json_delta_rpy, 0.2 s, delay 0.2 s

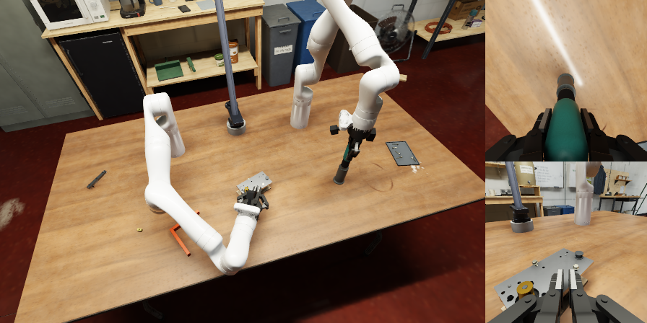R 454 -27 68, -84 51 -18, 52 85 0, 6. L 462 345 186, -1 0 -100, -87 50 1, 36. Camera 1001 -186 923, -64 13 -76, 26 96 -5

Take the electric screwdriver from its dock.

{"right": {"grip": 0.10}, "left": {"position": {"x": -0.5, "y": -0.3, "z": 5.1}, "grip": 0.00}}
